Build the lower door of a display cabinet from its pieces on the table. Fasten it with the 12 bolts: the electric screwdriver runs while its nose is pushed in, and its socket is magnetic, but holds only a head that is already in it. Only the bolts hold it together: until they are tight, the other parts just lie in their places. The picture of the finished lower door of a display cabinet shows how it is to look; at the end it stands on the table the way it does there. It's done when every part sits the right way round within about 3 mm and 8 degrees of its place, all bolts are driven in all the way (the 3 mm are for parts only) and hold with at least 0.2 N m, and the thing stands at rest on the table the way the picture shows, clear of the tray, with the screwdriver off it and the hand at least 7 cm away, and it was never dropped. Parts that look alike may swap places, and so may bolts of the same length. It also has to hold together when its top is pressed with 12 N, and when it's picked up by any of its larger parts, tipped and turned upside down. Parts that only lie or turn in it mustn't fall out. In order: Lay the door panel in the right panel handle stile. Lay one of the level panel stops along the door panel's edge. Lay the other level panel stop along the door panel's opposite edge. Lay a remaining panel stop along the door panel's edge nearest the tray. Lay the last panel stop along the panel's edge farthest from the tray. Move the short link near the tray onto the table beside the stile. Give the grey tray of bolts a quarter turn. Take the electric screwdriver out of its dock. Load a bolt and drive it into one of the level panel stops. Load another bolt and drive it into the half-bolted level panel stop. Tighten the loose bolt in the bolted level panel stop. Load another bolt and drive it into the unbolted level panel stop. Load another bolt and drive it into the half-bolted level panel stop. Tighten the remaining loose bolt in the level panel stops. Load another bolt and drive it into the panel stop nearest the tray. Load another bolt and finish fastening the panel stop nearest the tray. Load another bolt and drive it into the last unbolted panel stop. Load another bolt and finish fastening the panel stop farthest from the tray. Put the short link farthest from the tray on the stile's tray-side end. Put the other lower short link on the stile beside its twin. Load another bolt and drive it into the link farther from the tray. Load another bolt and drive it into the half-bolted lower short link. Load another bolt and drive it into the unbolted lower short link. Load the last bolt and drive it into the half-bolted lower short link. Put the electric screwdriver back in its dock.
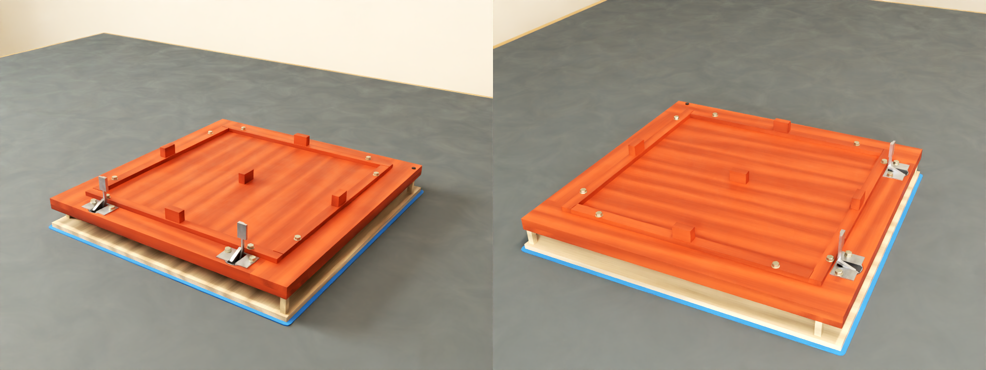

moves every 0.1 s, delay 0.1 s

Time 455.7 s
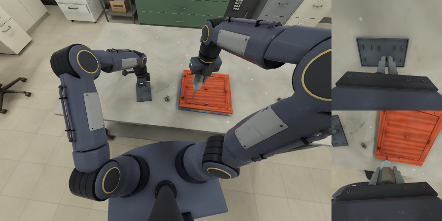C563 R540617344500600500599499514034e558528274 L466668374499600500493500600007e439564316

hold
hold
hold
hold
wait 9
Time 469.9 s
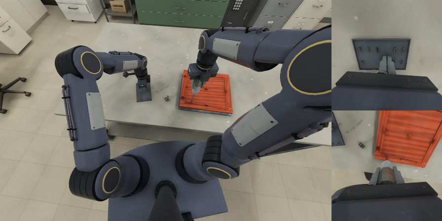C563 R539624344501600500599499514034e555528276 L466672375499600500495500600001e439567317

R502499498
R500499497
hold
R498498498
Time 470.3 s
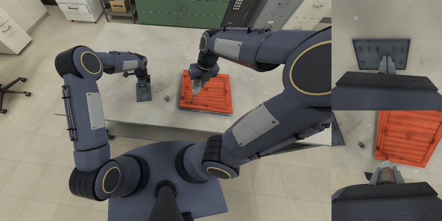C563 R540624343500600501599500514034e556528276 L466672375499600500495500600001e439567317

R498499499
hold
R499499500
R500499500
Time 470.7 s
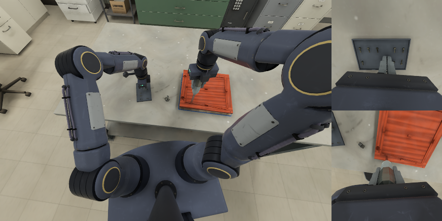C563 R539624344501600501599499514034e555528276 L466672375499600500495500600001e439567317

R501499499
hold
hold
hold
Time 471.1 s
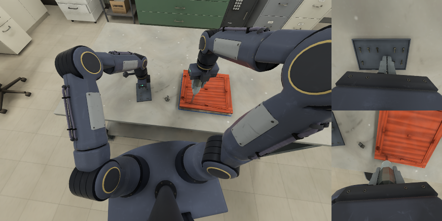C563 R540624344500600500599500514034e555528276 L466672375499600500495500600001e439567317

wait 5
L500494499
R500500499 L500484498
R500502499 L504475499501500496500
R500503498 L511472500501500490500
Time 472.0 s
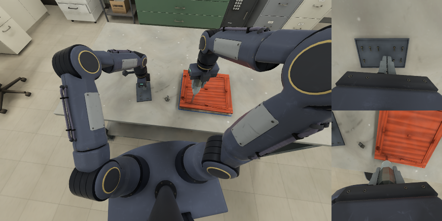C562 R540624344500600500599500514034e555528276 L468665374503600501495499600001e438563315

R500503499 L520478502502499482500
R500503500 L529486505503498474500e464508498
R500503500 L534491506504498469500
R501503499 L536491507504498466500
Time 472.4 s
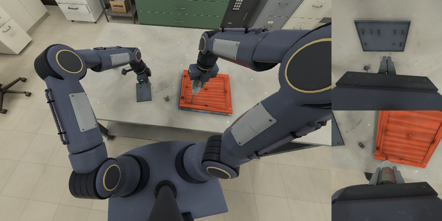C562 R540625344500600500599500514034e554528277 L479660376535594505493498600001e425566314

R501503498 L536491506504498466500
R500502497 L534490506503498467500
L534489506503498466500
R499503498 L533488506503498466500
